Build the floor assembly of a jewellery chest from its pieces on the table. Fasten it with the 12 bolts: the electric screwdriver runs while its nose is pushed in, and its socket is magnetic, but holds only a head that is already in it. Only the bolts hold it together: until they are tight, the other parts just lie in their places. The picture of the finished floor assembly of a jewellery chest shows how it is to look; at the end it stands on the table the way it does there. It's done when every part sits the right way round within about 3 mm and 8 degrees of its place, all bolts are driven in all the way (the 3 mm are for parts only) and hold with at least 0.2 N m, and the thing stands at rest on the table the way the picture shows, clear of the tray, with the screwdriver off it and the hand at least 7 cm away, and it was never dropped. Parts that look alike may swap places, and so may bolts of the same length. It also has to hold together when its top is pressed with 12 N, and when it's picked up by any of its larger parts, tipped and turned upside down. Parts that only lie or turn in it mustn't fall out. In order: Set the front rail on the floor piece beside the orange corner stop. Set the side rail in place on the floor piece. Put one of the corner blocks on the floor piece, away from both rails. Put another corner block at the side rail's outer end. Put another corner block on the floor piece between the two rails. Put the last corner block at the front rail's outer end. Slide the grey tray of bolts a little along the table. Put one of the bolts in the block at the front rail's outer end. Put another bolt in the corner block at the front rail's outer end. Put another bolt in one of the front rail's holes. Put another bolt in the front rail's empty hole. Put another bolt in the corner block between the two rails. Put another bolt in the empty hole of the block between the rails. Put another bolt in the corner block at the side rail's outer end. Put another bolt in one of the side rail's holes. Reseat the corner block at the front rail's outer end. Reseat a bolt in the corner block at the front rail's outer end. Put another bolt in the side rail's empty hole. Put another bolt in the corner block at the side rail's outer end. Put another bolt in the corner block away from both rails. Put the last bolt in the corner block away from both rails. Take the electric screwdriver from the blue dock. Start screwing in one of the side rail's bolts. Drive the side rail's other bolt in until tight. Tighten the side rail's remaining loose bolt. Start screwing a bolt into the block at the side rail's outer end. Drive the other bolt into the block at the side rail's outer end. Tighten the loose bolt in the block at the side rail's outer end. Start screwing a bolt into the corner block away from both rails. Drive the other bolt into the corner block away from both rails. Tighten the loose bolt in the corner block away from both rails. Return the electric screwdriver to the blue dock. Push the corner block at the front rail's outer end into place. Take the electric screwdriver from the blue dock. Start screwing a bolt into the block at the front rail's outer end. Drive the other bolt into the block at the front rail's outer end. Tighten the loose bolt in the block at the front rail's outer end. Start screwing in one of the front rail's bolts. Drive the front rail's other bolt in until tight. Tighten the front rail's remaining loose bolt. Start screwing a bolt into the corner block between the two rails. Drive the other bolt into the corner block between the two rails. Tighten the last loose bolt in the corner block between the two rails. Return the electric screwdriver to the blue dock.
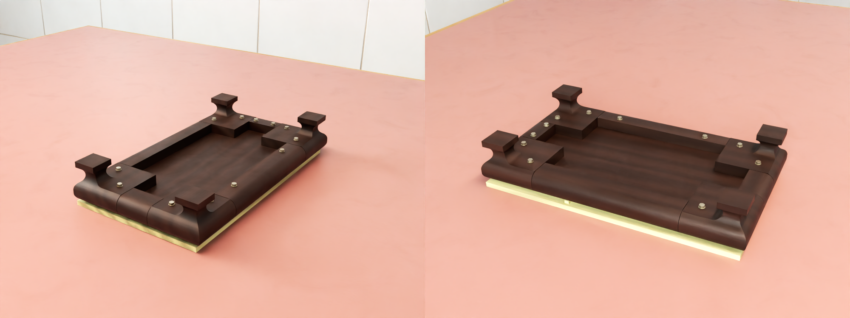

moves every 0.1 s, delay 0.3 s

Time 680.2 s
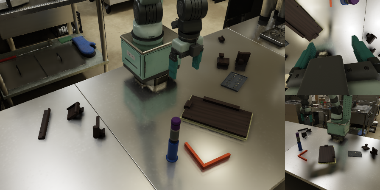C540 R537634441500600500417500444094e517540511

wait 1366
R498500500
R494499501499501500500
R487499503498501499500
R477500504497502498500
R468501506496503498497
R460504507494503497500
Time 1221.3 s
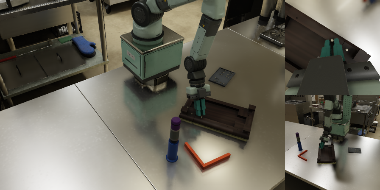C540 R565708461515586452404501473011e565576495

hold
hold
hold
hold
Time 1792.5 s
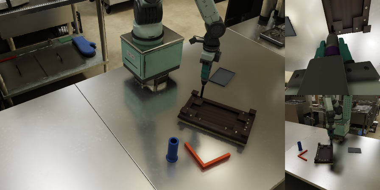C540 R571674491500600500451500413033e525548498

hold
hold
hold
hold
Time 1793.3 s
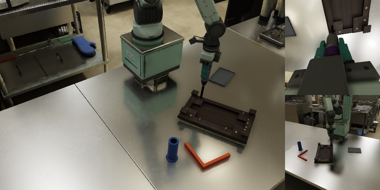C540 R571674492500600500452500412033e526548498

R500487500
R500491500
hold
hold
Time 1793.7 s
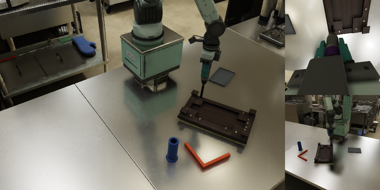C540 R571671492500600500455500411033e523546500

hold
hold
R499497499
R496494498
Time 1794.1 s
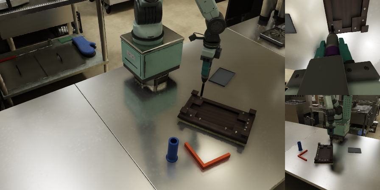C540 R570670492499600500455500411033e523546500

R490492496501500500500
R481493493502500500500
R479495492
R483498494501500500500
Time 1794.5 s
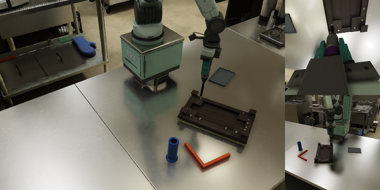C540 R569669491500600500455500411033e520545501

R489500496501500500500
hold
R499500499
hold
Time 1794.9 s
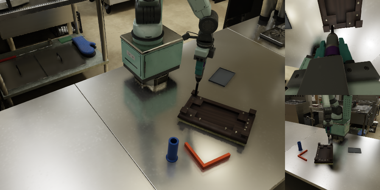C540 R561667488500600502455502411033e514544502

hold
hold
hold
hold
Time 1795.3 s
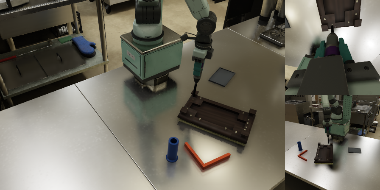C540 R561668487500600502455502411033e514544501

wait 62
R500502501
R499505501
R499507501
R499507501
R500506501499500499500
R500504501
hold
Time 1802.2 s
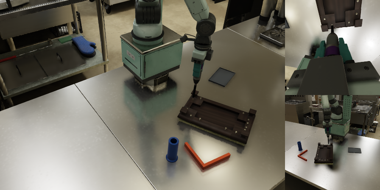C540 R560670488500600503455502411033e516545500

R500500500
R500500500
R500500501499500500500
R500500501
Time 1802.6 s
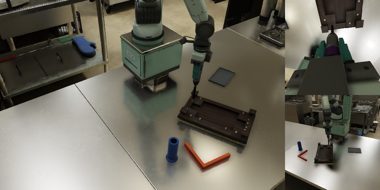C540 R560672488500600502455502411033e517546500

hold
R500500501
hold
R500501501499500500500
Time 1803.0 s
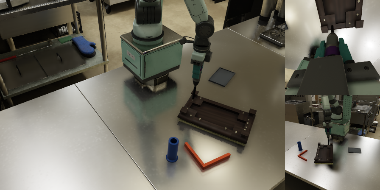C540 R560673488500600501455501411033e517545500

hold
R500502500
R500504500500500500500
R500505500
R500505500
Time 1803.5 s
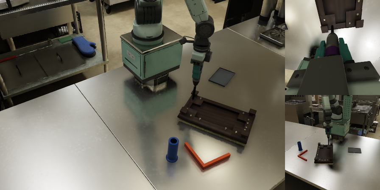C540 R560673489500600500455500411033e518545500

R500504500
R500503500
hold
hold
